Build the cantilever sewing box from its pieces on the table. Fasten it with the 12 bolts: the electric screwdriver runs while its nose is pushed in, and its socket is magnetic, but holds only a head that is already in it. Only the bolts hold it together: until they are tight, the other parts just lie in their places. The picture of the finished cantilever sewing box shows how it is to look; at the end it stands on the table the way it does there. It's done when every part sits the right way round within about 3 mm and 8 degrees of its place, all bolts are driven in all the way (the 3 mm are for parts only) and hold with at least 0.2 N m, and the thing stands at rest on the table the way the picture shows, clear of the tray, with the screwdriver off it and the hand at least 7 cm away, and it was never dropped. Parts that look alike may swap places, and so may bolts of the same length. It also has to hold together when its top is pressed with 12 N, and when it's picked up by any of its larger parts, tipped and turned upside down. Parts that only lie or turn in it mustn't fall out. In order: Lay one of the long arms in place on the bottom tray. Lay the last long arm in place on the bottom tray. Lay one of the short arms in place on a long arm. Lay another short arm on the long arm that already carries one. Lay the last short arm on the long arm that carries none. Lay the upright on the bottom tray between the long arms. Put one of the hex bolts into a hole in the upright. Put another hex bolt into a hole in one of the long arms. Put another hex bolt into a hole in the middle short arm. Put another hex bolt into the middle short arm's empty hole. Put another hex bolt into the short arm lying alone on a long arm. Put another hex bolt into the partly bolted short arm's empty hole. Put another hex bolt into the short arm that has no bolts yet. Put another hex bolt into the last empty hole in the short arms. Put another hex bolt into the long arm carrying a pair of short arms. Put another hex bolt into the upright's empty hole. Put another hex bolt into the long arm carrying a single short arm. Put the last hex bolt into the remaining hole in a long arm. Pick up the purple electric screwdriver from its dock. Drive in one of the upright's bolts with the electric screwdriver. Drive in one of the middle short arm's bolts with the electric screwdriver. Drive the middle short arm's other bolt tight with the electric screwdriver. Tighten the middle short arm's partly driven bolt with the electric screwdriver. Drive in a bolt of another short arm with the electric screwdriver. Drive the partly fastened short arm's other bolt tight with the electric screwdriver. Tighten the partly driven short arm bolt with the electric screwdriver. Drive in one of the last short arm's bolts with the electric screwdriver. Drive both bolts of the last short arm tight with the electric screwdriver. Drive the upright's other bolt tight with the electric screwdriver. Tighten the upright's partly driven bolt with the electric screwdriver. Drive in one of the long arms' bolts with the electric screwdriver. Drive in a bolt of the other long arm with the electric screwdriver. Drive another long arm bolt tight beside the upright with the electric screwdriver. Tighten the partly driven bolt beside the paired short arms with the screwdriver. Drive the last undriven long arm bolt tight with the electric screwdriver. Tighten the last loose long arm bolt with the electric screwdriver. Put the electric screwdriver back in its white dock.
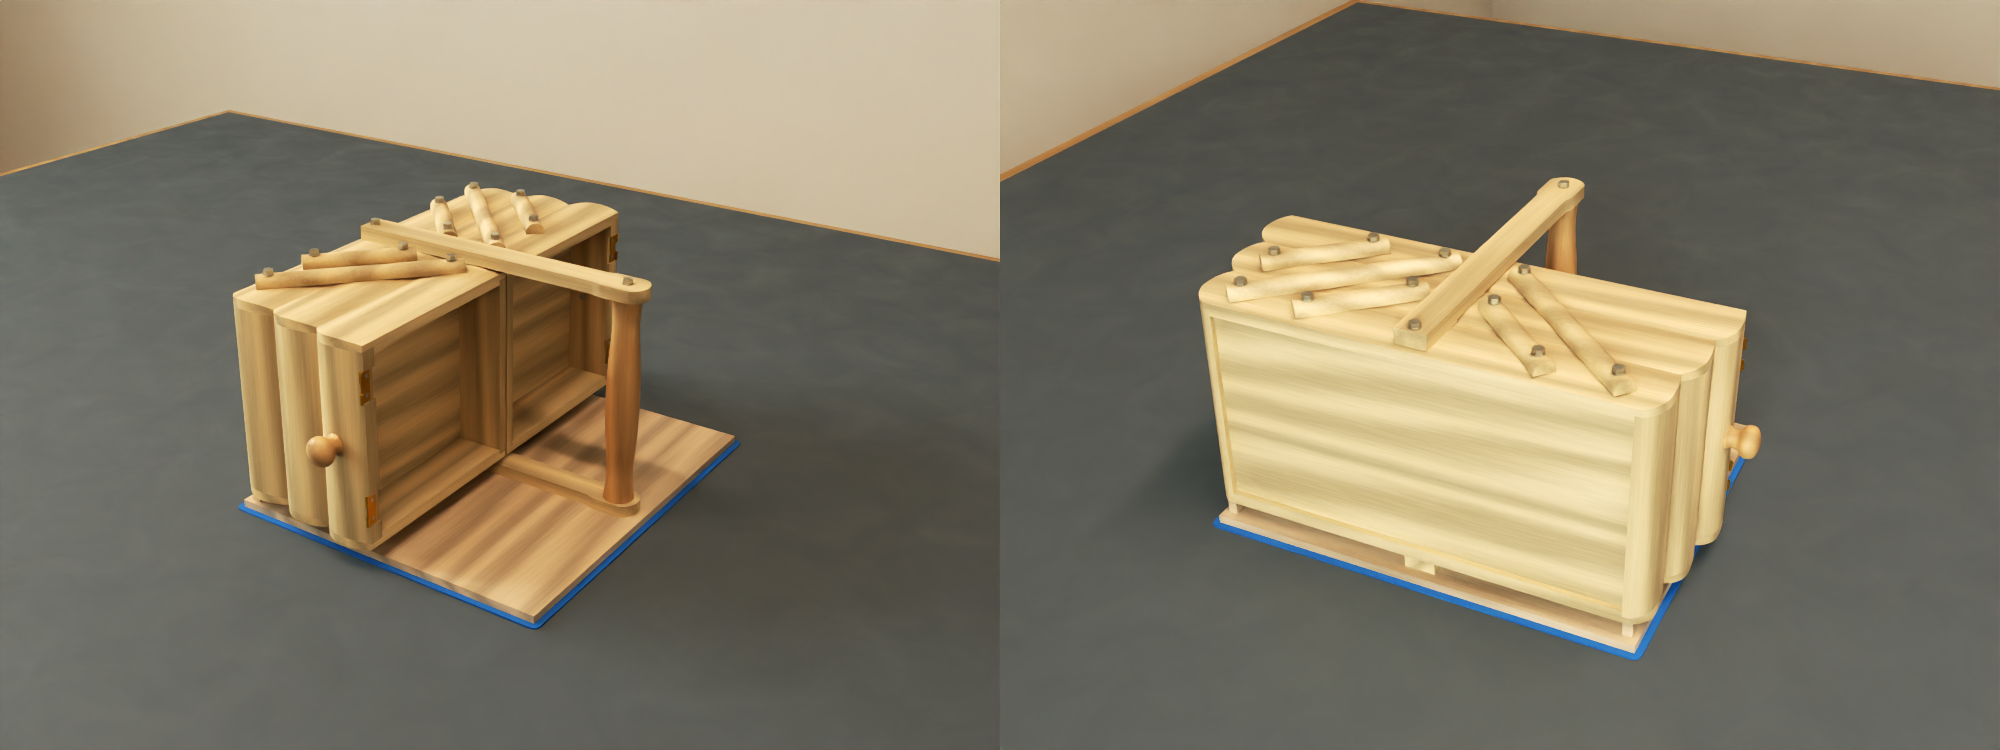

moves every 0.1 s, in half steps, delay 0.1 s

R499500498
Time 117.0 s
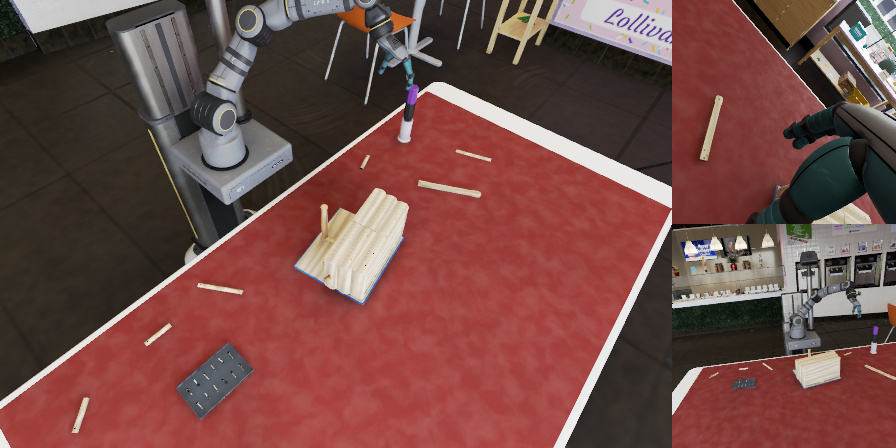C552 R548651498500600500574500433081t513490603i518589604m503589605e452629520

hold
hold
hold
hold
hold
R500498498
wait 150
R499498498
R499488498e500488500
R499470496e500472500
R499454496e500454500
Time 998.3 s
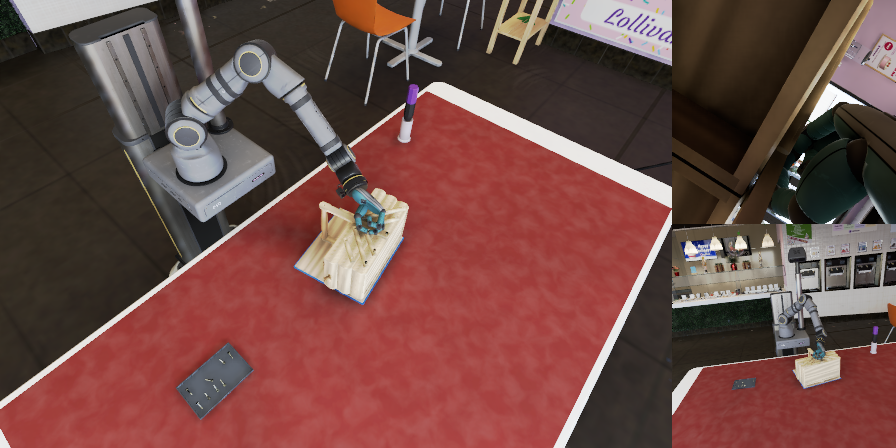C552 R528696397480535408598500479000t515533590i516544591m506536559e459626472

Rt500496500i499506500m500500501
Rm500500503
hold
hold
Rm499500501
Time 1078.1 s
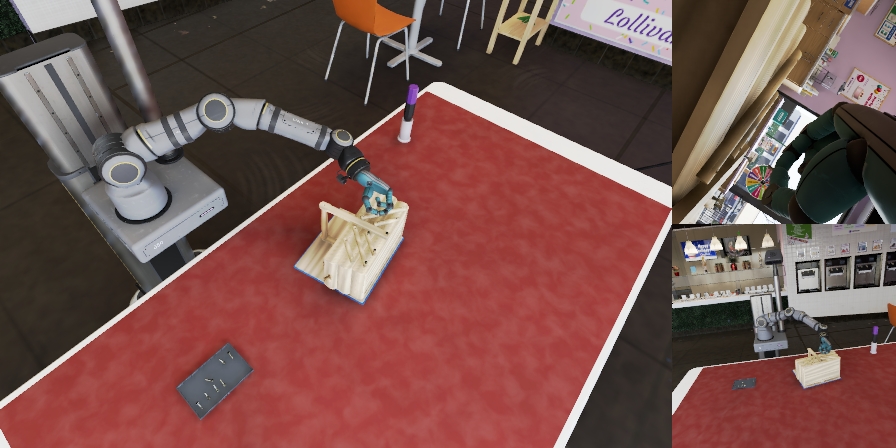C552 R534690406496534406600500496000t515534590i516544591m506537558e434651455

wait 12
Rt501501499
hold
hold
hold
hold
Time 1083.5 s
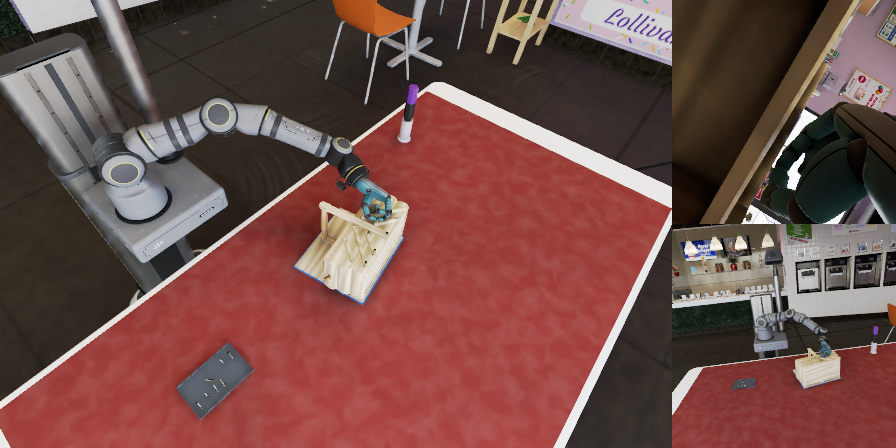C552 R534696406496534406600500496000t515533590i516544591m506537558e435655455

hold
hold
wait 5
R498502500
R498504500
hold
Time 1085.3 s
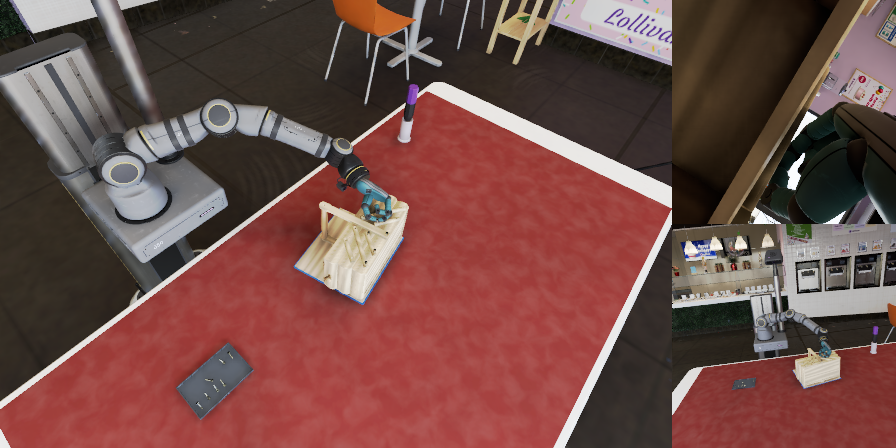C552 R534697406496534406600500496000t515533590i516544591m506537558e435655455

hold
hold
R498500500
hold
R498498501
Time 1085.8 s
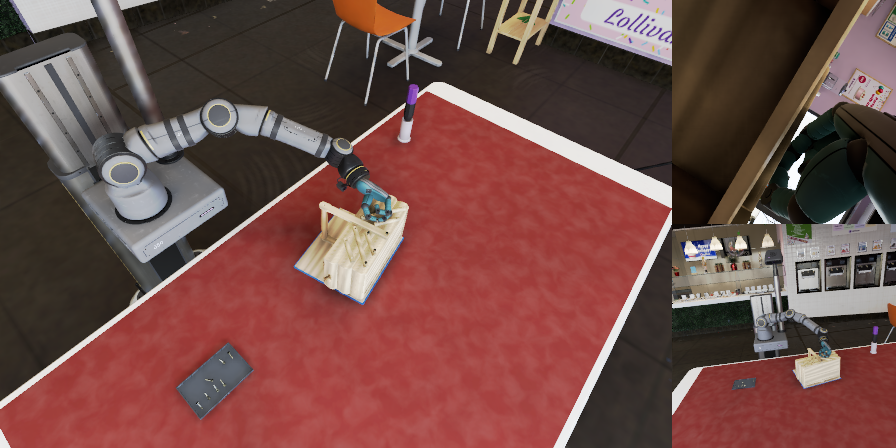C552 R534697406496534406600500496000t515533590i516544591m506537558e435655455

R498498500
hold
hold
hold
hold
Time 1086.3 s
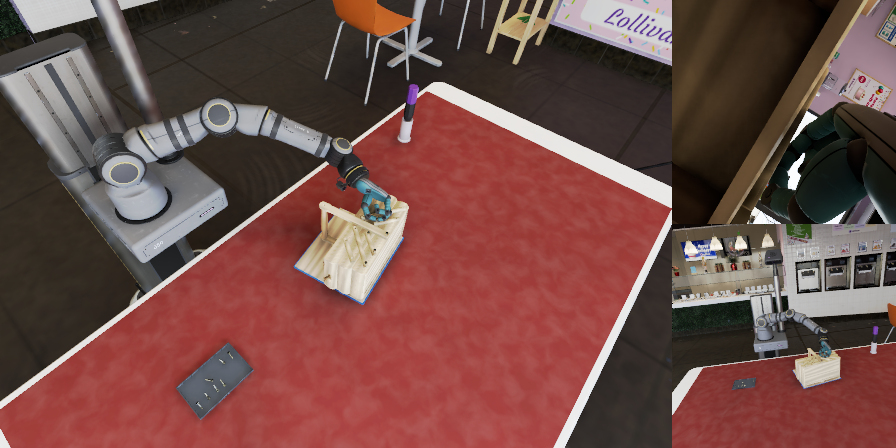C552 R534697407496534406600500496000t515533590i516544591m506537558e435655455

hold
hold
hold
hold
hold
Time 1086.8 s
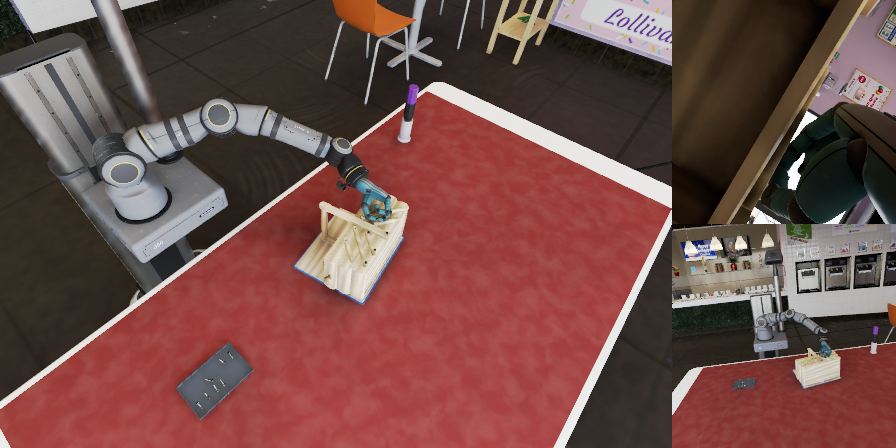C552 R534697407496534406600500496000t515533590i516544591m506537558e435655455

hold
hold
hold
hold
hold
hold
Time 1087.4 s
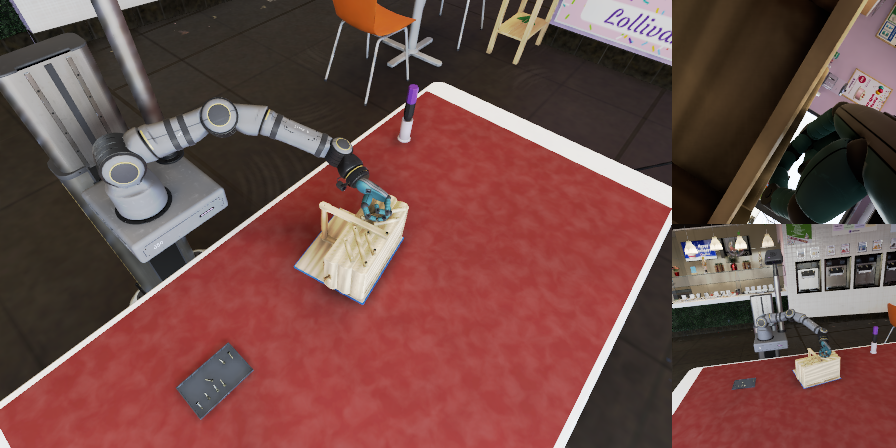C552 R534697407496534406600500496000t515533590i516544591m506537558e435655455

hold
hold
hold
hold
hold
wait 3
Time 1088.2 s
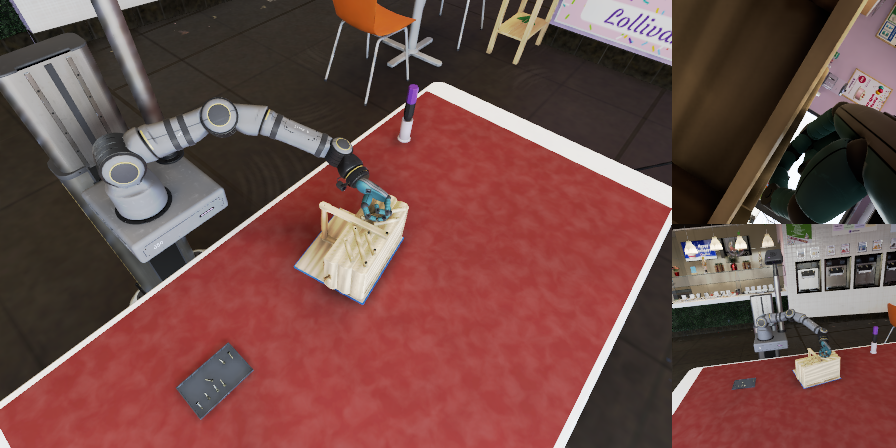C552 R534697407496534406600500496000t515533590i516544591m506537558e435655455

hold
hold
hold
hold
hold
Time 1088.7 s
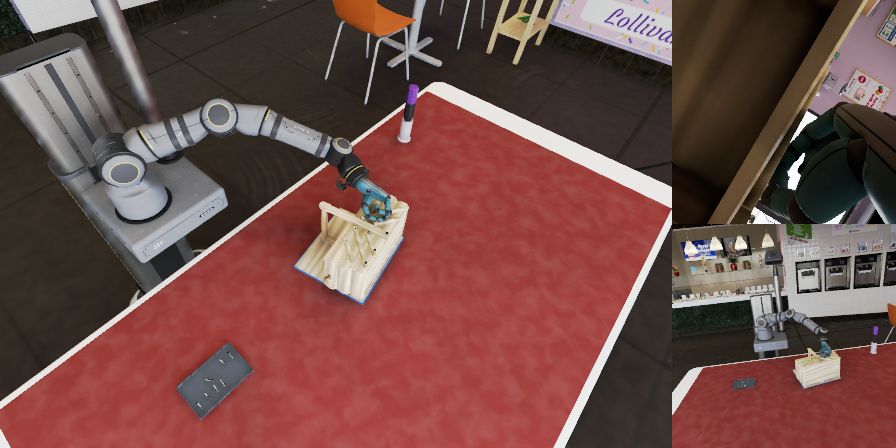C552 R534697407496534406600500496000t515533590i516544591m506537558e435655455

hold
hold
hold
hold
hold
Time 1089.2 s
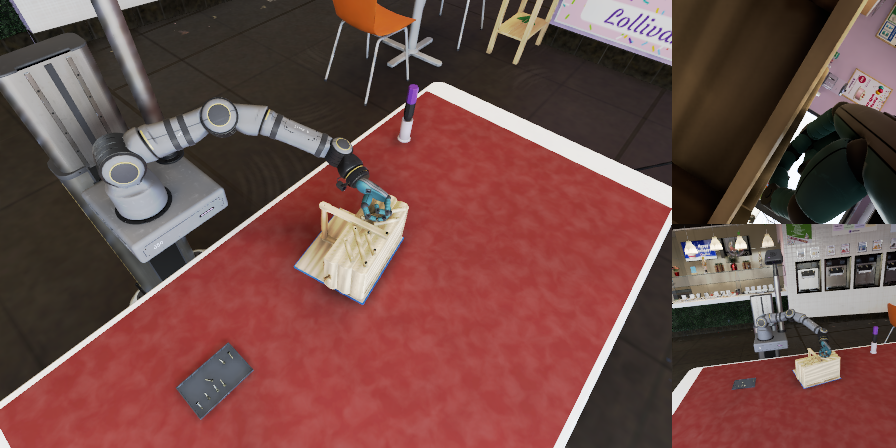C552 R534697407496534406600500496000t515533590i516544591m506537558e435655455

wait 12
Rt500501500i500499500
Rt501500500i500499500
Rt500499500i500501500
Rt500498500i500502500
Rt500497500i500503500
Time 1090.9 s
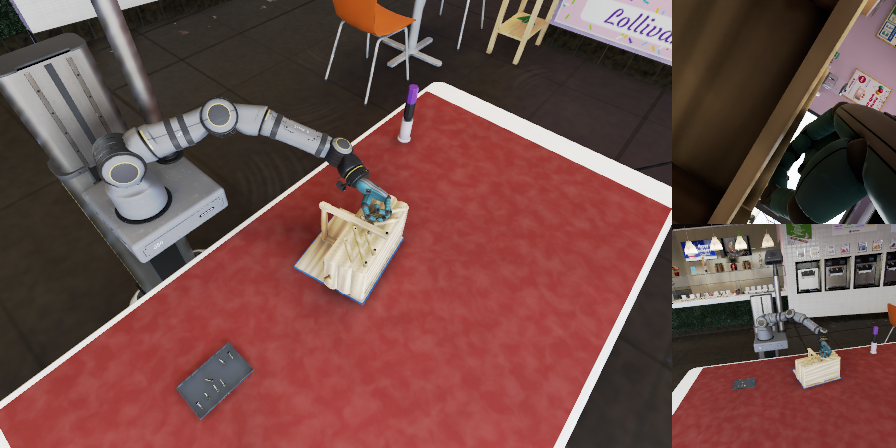C552 R534697407496534406600500496000t516533590i516544592m506537558e435655455

Rt499496500i499506500m500500502
Rm500500503
Rm500500503
Rm500500502
hold
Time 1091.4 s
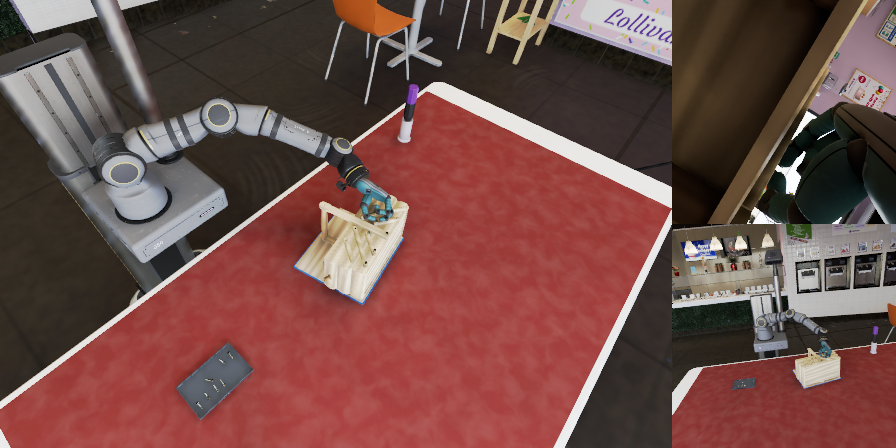C552 R534697407496534406600500496002t515529590i515550591m506537561e435655455

Rm500500501
hold
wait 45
R499496504
R499490514
R501476523
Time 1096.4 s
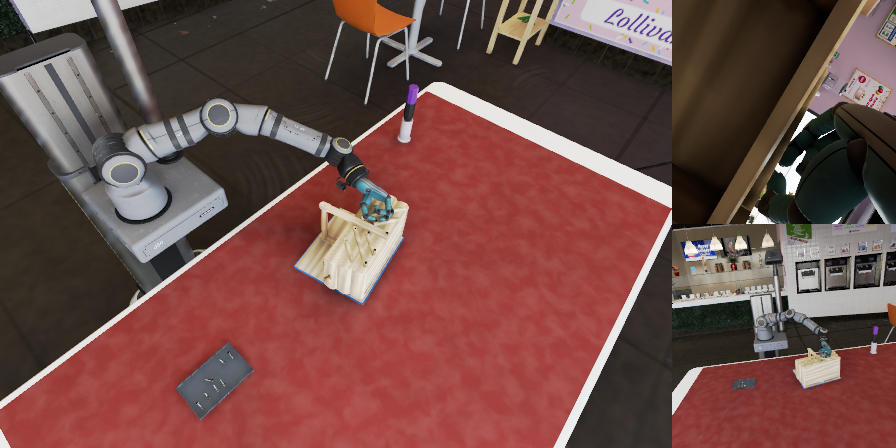C552 R534696407496534406600500496003t515528590i515551591m506537562e435655456

R500456525
R489442512508500500500
R461444484529500501500e462410512
R428460456549498501500
R404480438560496500500t500502499i500498499m500500499
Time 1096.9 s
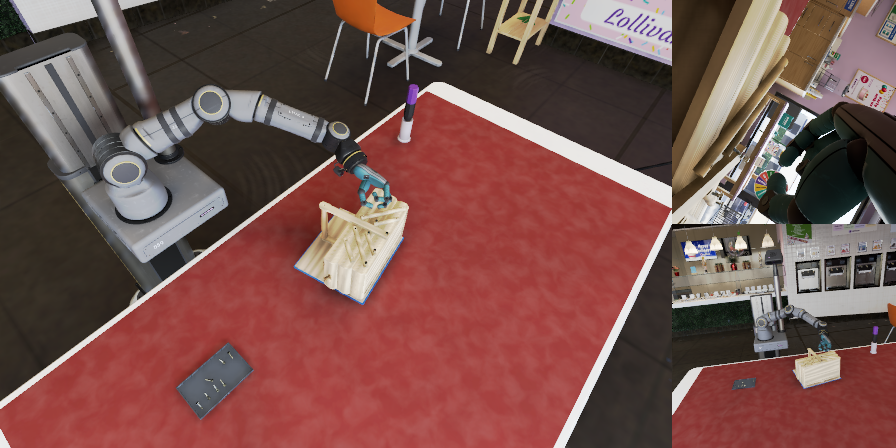C552 R531687409496543410600501496003t514528590i515551592m506537562e432647457

R393498431564492501500m500500498
R389510429561484504500m500500497
R397516432556480505500
R412514444546480505500
R428510456536482504500m500500499
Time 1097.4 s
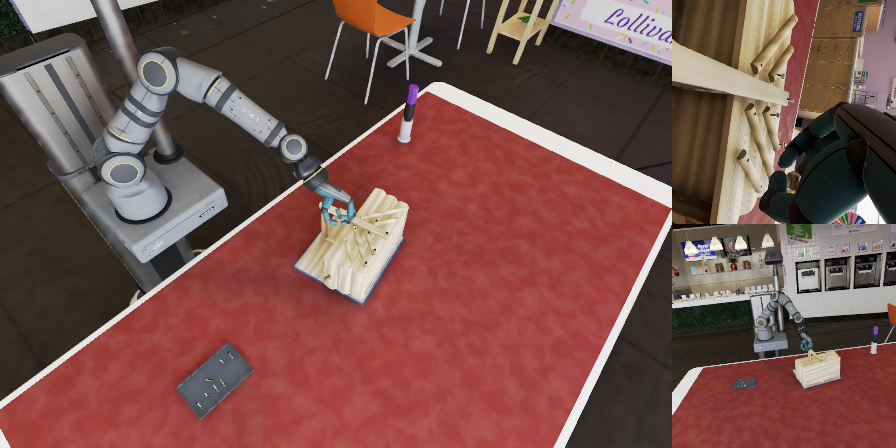C552 R508689395503579439600502508000t515530590i515549591m506537559e415616444

R437508461530482505500
R441508461528484505500e446476399
R441508461527484506500t500501500
R443510464527484506500e451492421
R441510461527482506500
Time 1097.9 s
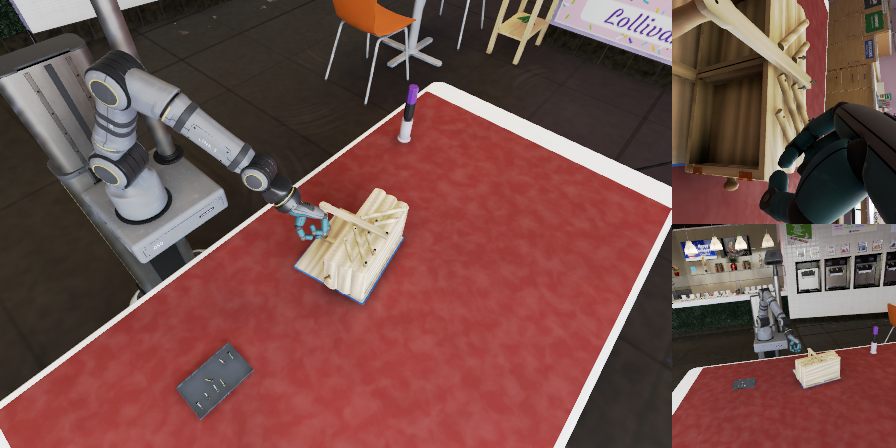C552 R494692388506591458598503521000t515531589i515549591m506537558e402607420

R429516454531478509500i500499500e456502432
R413520442538472513500
R400522435542468514500
R397524432542466514500
R395526432539466517500t500499501i500500501m499500504
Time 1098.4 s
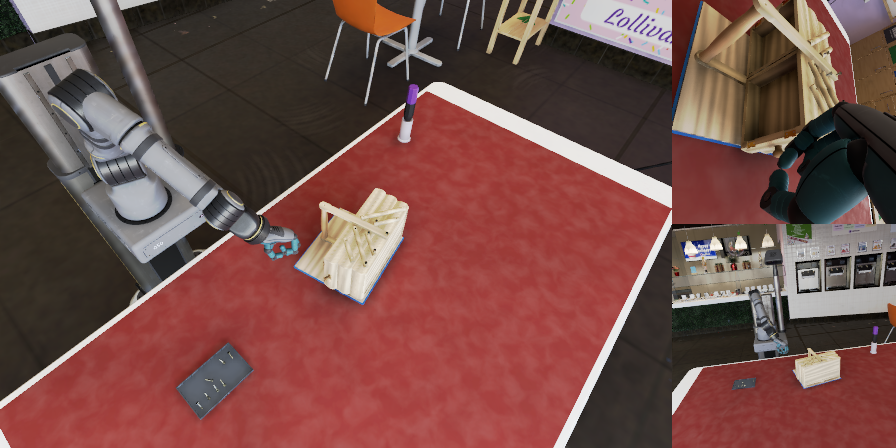C552 R475696377503599484592504540000t515531589i515548591m506537558e392608405

R395530432537464519500
R395532432532464520500m500499503
R395536432530464521500m500500501
R396536434526464521500
R396536434522464522500
